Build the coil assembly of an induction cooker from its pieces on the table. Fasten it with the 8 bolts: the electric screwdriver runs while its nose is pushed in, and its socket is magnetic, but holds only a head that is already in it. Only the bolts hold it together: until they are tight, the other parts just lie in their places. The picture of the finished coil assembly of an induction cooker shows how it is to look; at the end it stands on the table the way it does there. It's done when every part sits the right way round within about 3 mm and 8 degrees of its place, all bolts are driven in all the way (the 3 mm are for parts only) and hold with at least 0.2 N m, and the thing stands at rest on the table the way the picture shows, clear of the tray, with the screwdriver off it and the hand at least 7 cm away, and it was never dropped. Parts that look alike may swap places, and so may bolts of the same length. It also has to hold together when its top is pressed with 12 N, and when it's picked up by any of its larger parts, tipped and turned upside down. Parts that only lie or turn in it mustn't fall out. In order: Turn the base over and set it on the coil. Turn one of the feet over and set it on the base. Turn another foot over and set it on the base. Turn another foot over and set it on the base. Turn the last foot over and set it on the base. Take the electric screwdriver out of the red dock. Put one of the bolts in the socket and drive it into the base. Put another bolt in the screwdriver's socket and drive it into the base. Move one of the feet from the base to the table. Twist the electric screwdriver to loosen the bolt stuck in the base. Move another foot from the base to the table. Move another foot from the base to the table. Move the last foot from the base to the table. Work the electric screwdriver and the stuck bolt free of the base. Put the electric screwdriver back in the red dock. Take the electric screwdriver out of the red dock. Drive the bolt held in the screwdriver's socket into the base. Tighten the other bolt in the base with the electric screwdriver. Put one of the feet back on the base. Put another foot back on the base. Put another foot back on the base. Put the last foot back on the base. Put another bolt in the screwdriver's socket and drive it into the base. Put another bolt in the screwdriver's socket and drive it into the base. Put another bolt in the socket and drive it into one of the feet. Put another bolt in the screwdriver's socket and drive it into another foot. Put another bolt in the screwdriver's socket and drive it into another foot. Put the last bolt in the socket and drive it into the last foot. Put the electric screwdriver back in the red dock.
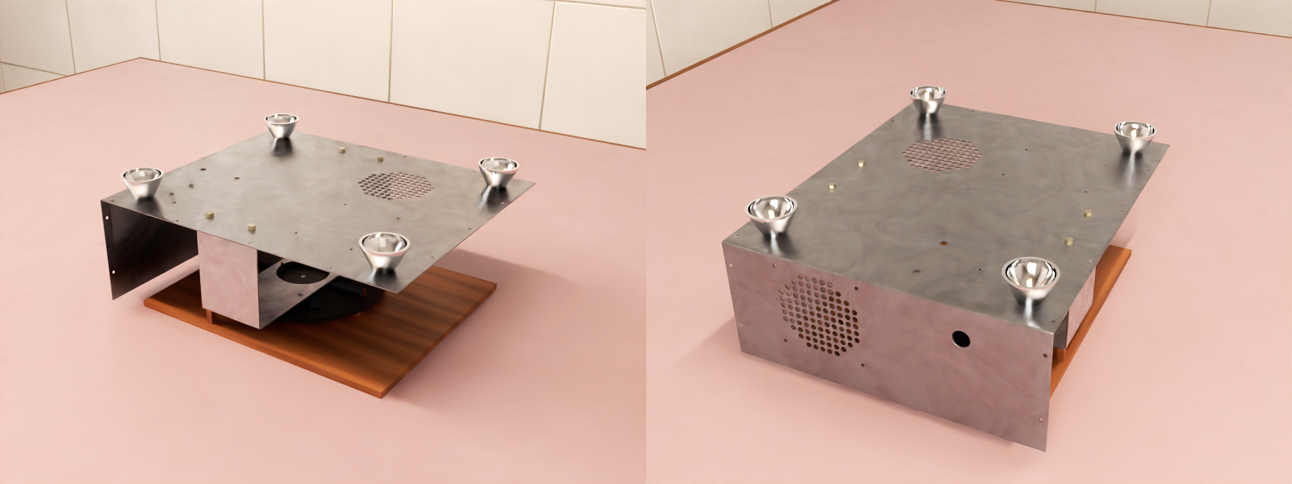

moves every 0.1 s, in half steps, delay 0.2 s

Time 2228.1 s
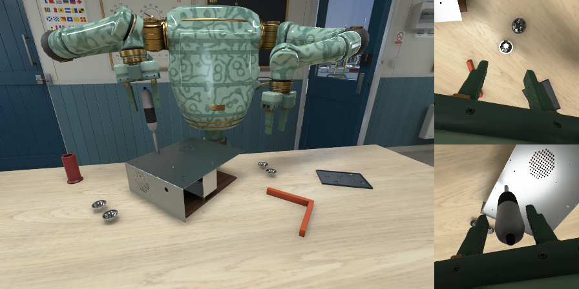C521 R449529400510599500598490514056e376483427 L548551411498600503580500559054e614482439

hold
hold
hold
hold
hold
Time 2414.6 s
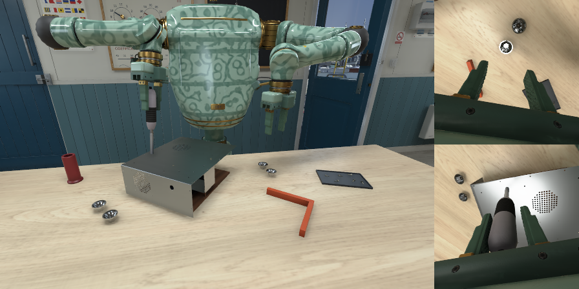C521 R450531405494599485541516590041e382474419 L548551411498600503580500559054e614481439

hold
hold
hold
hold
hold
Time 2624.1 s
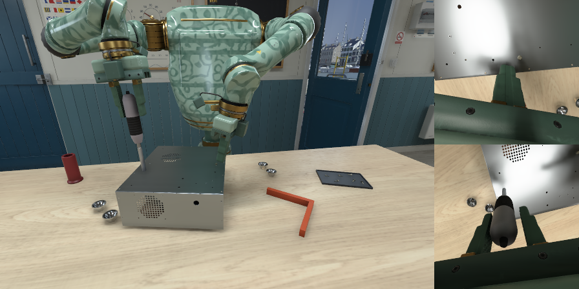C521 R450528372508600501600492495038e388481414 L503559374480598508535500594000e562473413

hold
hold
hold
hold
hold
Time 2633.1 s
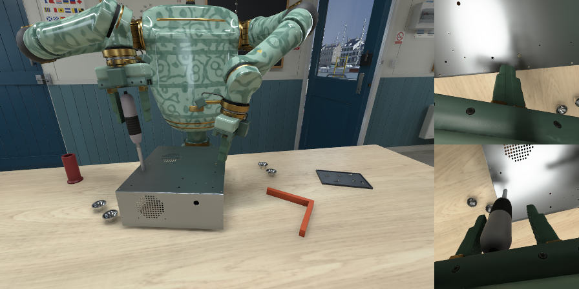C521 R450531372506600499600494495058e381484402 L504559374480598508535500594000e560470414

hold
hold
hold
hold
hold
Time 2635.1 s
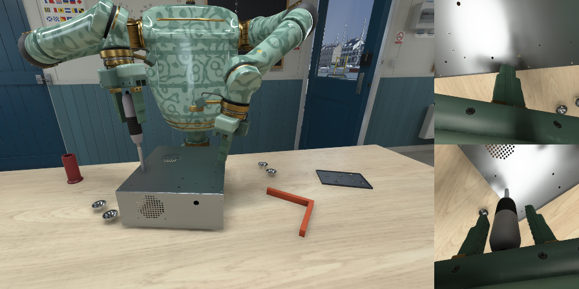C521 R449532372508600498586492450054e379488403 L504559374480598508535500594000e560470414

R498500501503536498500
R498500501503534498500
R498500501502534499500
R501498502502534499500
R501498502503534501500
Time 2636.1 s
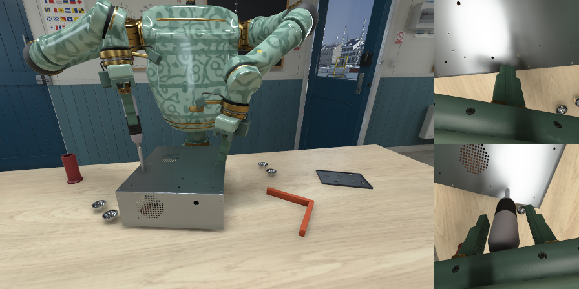C521 R448532373509600498536495407054e380492404 L504559374480598508535500594000e560470414

R500500500503534498500
R500500500503534498500e497498499
R500498500503534501500
R498498501503534501500
R499500503503534498500
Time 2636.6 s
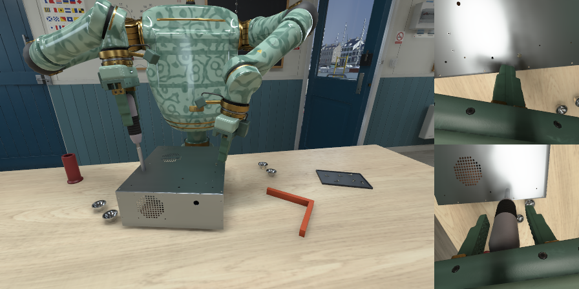C521 R448532372508600499500499400054e380492404 L504559374480598508535500594000e560470414

R500500500502534499500e498496501
R500498500502528499500
R500498500502514499500
hold
hold
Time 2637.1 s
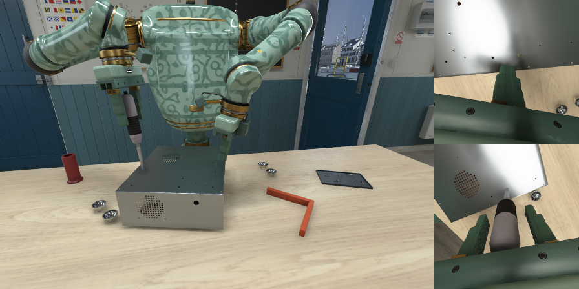C521 R448532372509600499477501403054e380493404 L504559374480598508535500594000e560470414

hold
hold
hold
R501498502500500500482
hold
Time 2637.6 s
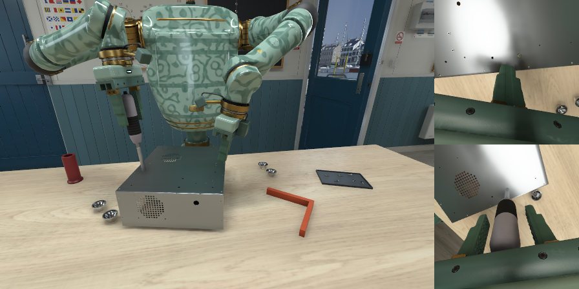C521 R448532372509600499477501403053e380493404 L504559374480598508535500594000e560470414

hold
R500500500
hold
hold
hold
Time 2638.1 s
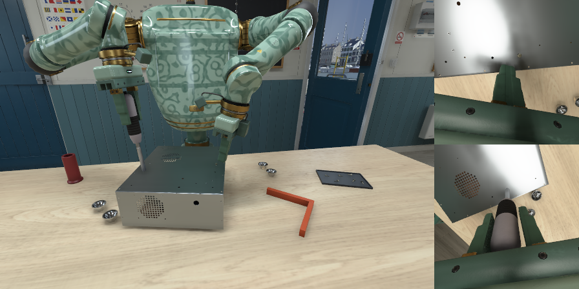C521 R449532372509600499477501403036e380493404 L504559374480598508535500594000e560470414

hold
hold
hold
hold
hold
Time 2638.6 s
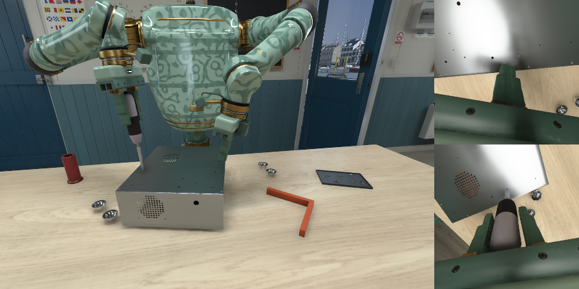C521 R449532372509600499477501403036e380493404 L504559374480598508535500594000e560470414

hold
hold
hold
hold
R498498501498496501500
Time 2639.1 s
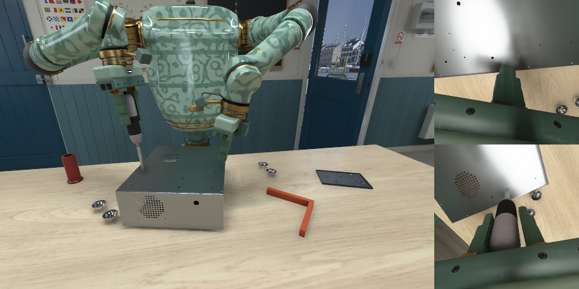C521 R449532372509600499477501403036e380493404 L504559374480598508535500594000e560470414

R500498500498486501500
R500498500498478501500
R500498500500478500500
R499500498500478500500
R499500498500478500500
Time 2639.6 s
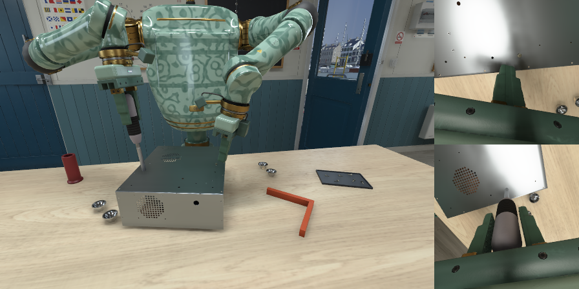C521 R448532372509600500493500400036e380491404 L504559374480598508535500594000e560470414

R500498500500478500500
R502498499500478500500
R502500499500482500500
R500500500
hold
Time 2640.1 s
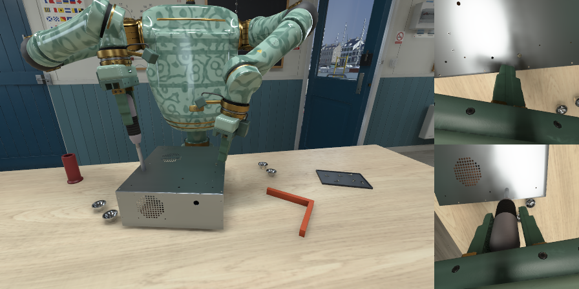C521 R449532371508600501511500401036e380490403 L504559374480598508535500594000e560470414

hold
hold
hold
hold
hold
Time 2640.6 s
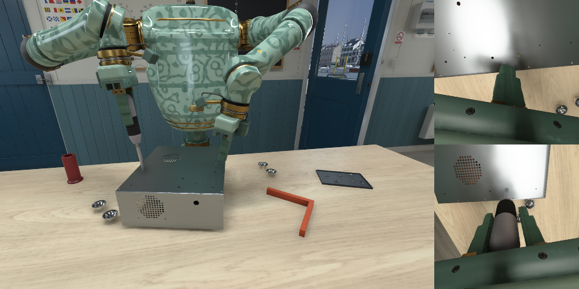C521 R448532371509600501512500401036e380489403 L504559374480598508535500594000e560470414

hold
hold
hold
R500500500500498500500
R500498500500490500500
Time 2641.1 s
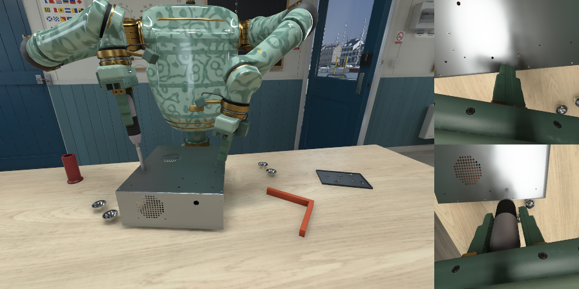C521 R448532371509600501512500401036e380489403 L504559374480598508535500594000e560470414

R500498500498482501500
R500498500498478501500
R499498498500476500500
R499498498500476500500
R502500499500478500500
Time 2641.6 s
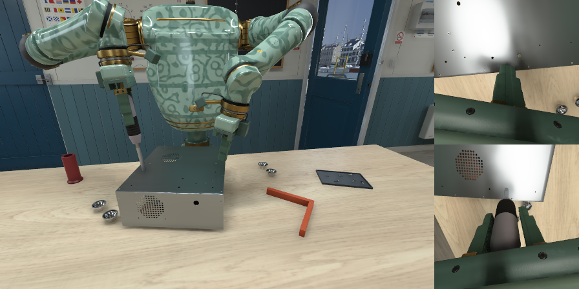C521 R448532371508600502530500405036e380488403 L504559374480598508535500594000e560470414

R503500501500478500500
R501498502500480500500
R500498500500488500500
R500500500500496500500
hold
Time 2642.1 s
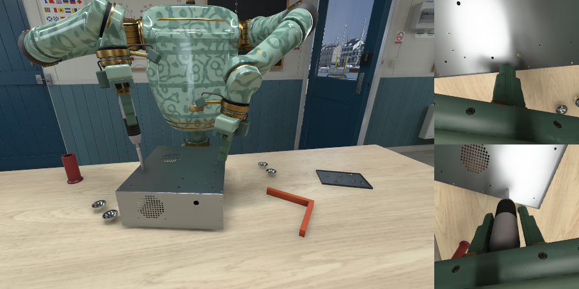C521 R449532371507600503545500411036e381486402 L504559374480598508535500594000e560470414

hold
hold
hold
hold
hold
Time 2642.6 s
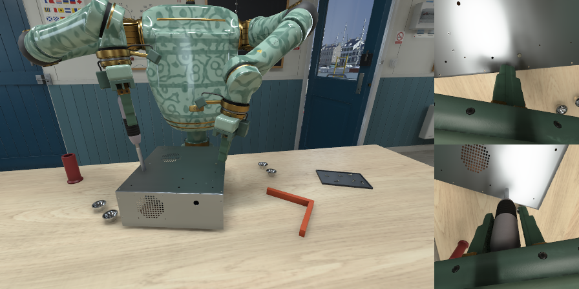C521 R449532371507600504545500411036e381486402 L504559374480598508535500594000e560470414

hold
hold
hold
R500498500500494500500
R500498500500486500500
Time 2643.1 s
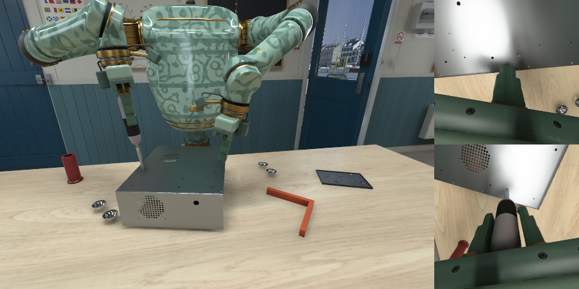C521 R449532371507600504545500411036e381486402 L504559374480598508535500594000e560470414

R502498499500480500500
R503498501502476499500
R503498501502476499500
R502498499500478500500
R502498499500478500500
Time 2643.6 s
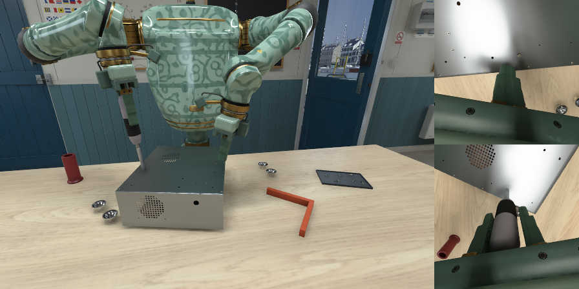C521 R449532370507600506561500421036e382485401 L504559374480598508535500594000e560470414

R502500499500478500500
R502500499500482500500
hold
hold
hold
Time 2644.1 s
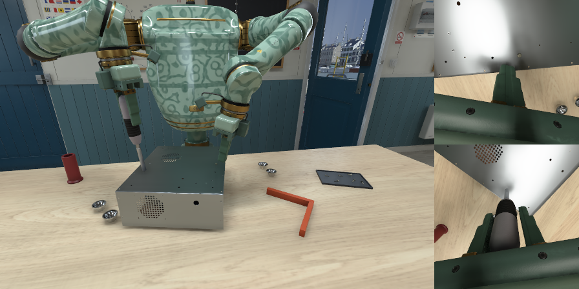C521 R449532370506600507573500432036e383483401 L504559374480598508535500594000e560470414

hold
hold
hold
hold
hold
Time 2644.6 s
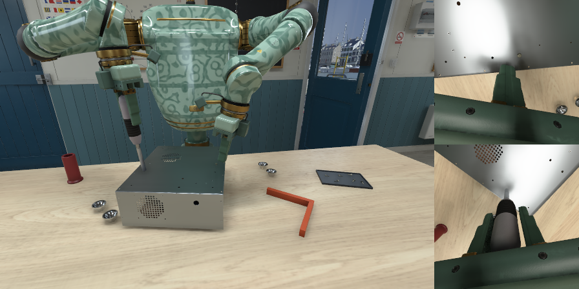C521 R450532370506600507573500432036e383483401 L504559374480598508535500594000e560470414

hold
hold
R500500500500498500500
R500500500498490501500
R501500502498482501500
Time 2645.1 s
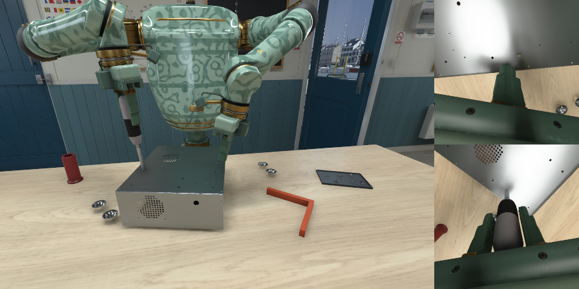C521 R449532370506600507574500432036e383483401 L504559374480598508535500594000e560470414

R503498501500478500500
R502498499500478500500
R502498499500478500500
R502500499500478500500
R502500499500478500500
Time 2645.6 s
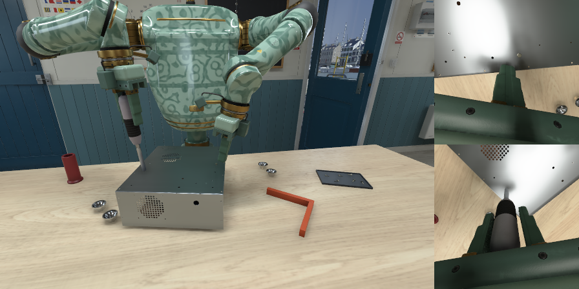C521 R450532369504600507587500450036e384481400 L504559374480598508535500594000e560470414

R502500499499480498500
R503498501499488498500
hold
hold
R498500501
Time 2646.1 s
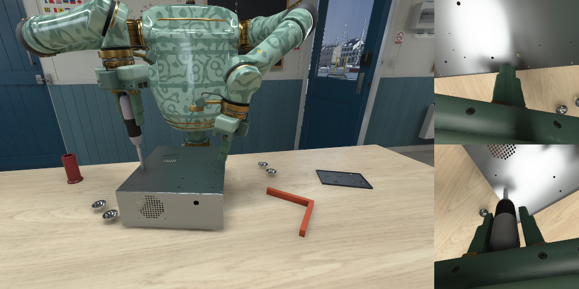C521 R450532369504600508592499461036e384480399 L504559374480598508535500594000e560470414

hold
hold
hold
hold
hold
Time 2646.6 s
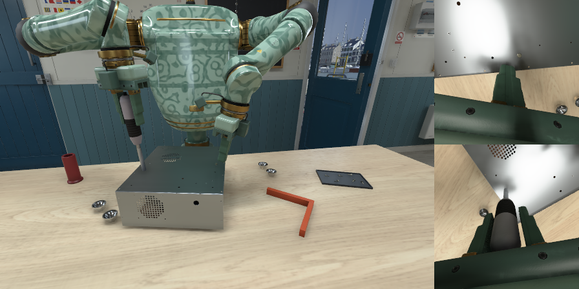C521 R450532369504600508592499461036e384481399 L504559374480598508535500594000e560470414

hold
hold
R501498502501494502500
R501498502499484503500
R502500499498478501500
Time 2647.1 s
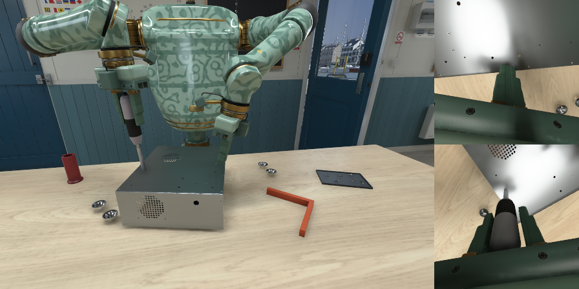C521 R450532369503600508593500464036e384480399 L504559374480598508535500594000e560470414

R502498499500476500500
R503498501500476500500
R503500501500478500500
R503500501500478500500
R501498502500478500500
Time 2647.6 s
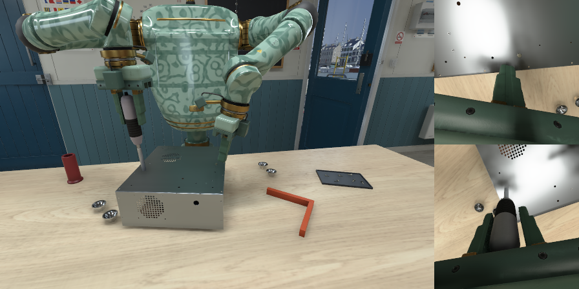C521 R451532369501600508599500483036e386478398 L504559374480598508535500594000e560470414

R501498502500484500500
hold
hold
hold
hold
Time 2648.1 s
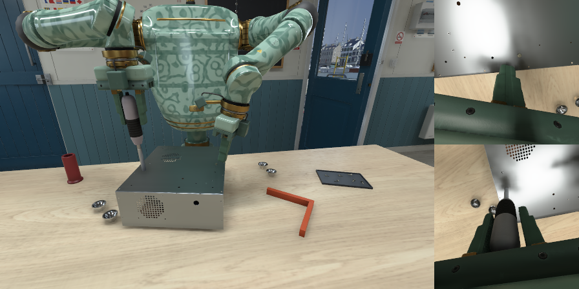C521 R451532369500600508600500495036e387477398 L504559374480598508535500594000e560470414

hold
hold
hold
hold
hold
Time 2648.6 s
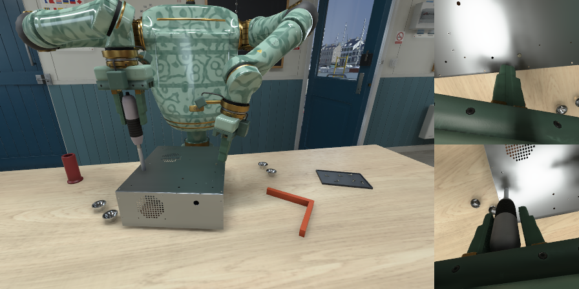C521 R451532369500600508600500495036e387477398 L504559374480598508535500594000e560470414

hold
R501498502500498500500
R501498502500490500500
R503500501500482500500
R504500500500478500500
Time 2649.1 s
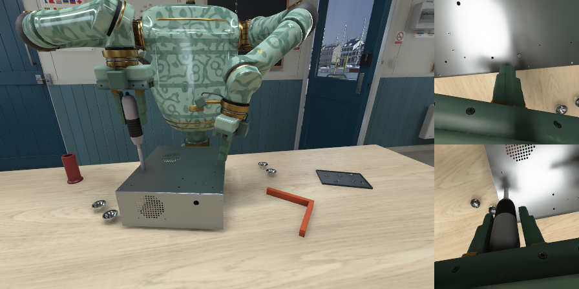C521 R451532369500600508600500500036e387477398 L504559374480598508535500594000e560470414

R503498501500476500500
R501498502500476500500
R501498502500478500500
R503498501500478500500
R503500501500480500500
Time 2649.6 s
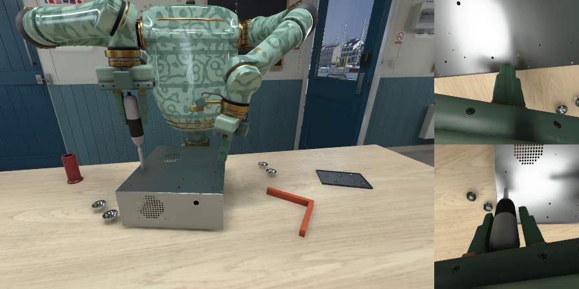C521 R452532369498600508598500522036e388475397 L504559374480598508535500594000e560470414

R501500502500488500500
hold
hold
R500498500
hold
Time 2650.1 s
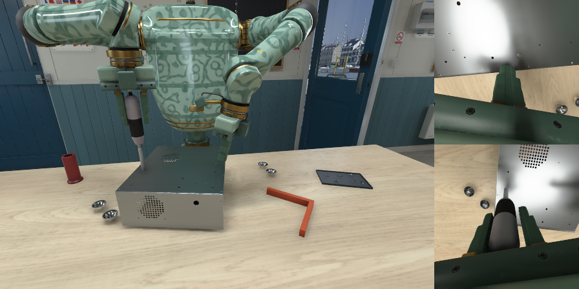C521 R452532369497600508596500529036e389475397 L504559374480598508535500594000e560470414

hold
hold
hold
hold
hold
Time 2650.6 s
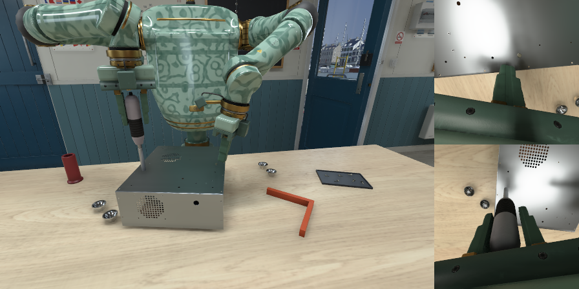C521 R452532369498600508596500529036e389474397 L504559374480598508535500594000e560470414

hold
R501498502500492500500
R501498502500484500500
R502500503500480500500
R502500503500478500500
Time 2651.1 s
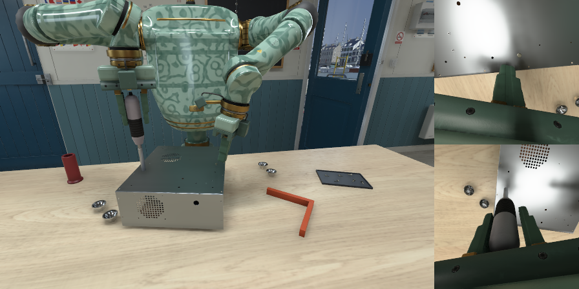C521 R452532369497600508594500535036e389474397 L504559374480598508535500594000e560470414

R501500502500476500500
R503500501500478500500
R503498501500478500500
R502498503500478500500
R502500503500484500500
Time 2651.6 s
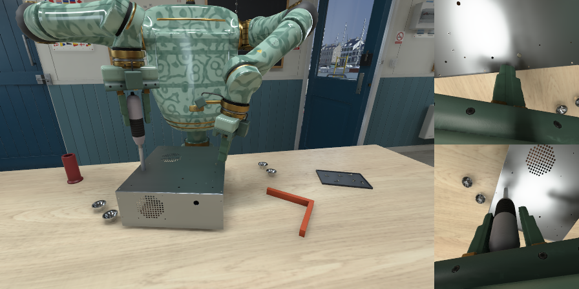C521 R453532369495600507583500556036e390472396 L504559374480598508535500594000e560470414

hold
hold
hold
hold
hold
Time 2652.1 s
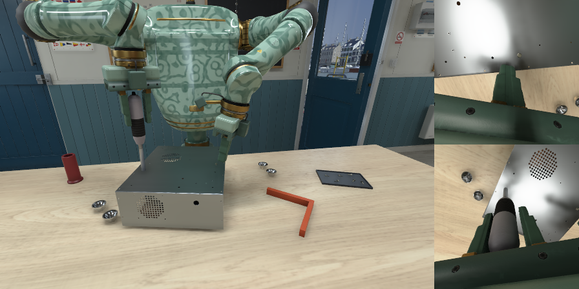C521 R453532369495600507580500560036e390472396 L504559374480598508535500594000e560470414

hold
hold
hold
hold
hold
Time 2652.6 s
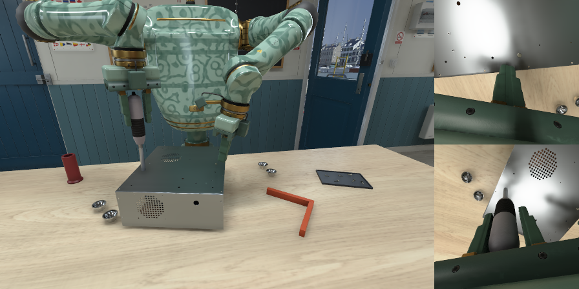C521 R453532369495600507580500560036e390472396 L504559374480598508535500594000e560470414

hold
R499500503498490501500
R501500502498482501500
R501498502500478500500
R501498502500478500500
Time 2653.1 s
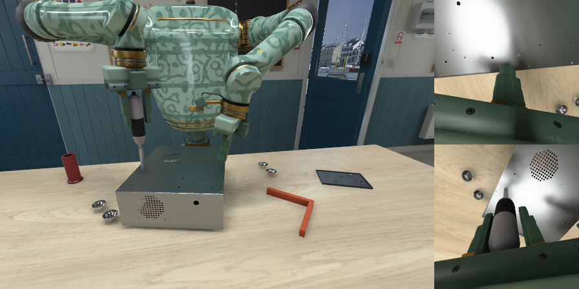C521 R453532370494600506575501566036e391471396 L504559374480598508535500594000e560470414

R502498503500478500500
R502498503500478500500
R501498502500476500500
R501498502500478500500
R501498502500488500500
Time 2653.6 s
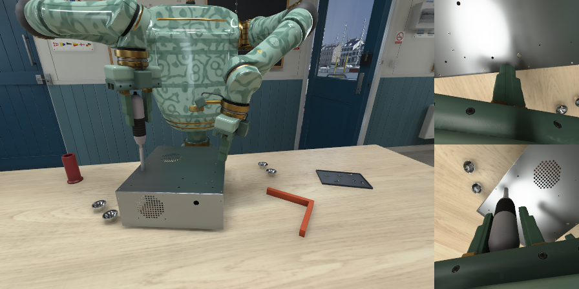C521 R454532370493600505559500581036e391470396 L504559374480598508535500594000e560470414

hold
hold
hold
hold
hold
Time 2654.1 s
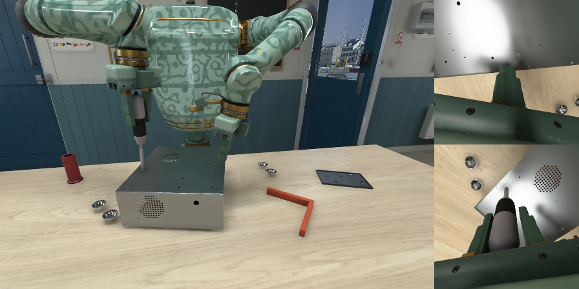C521 R454532370493600504555500584036e391469396 L504559374480598508535500594000e560470414

hold
hold
hold
hold
hold
